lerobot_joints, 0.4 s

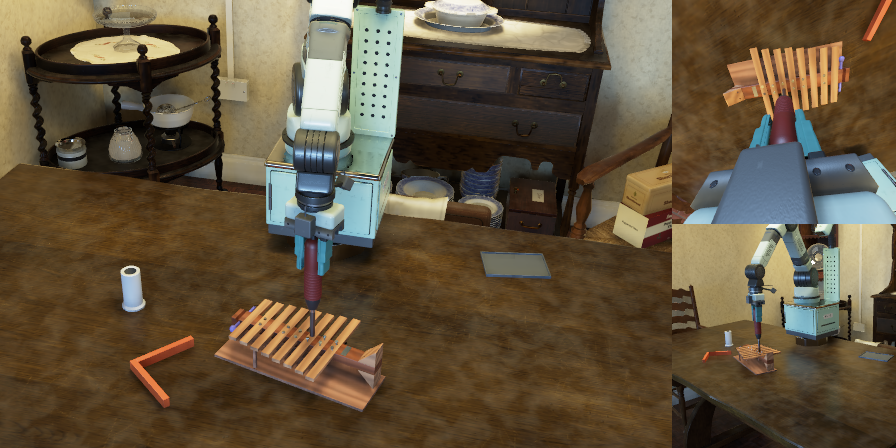R joints -20 30 -10 112 8 37 20, 440 63 225, 3 0 -100, -25 -97 -1, 32. Camera 1684 339 1072, -84 -16 -51, -21 98 4
{"j1.pos": -19.8, "j2.pos": 30.1, "j3.pos": -9.7, "j4.pos": 111.8, "j5.pos": 7.7, "j6.pos": 37.4, "j7.pos": 19.6, "grip.pos": 34}

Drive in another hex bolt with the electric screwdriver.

{"j1.pos": -19.8, "j2.pos": 30.4, "j3.pos": -9.7, "j4.pos": 112.0, "j5.pos": 7.7, "j6.pos": 36.8, "j7.pos": 19.6, "grip.pos": 0}
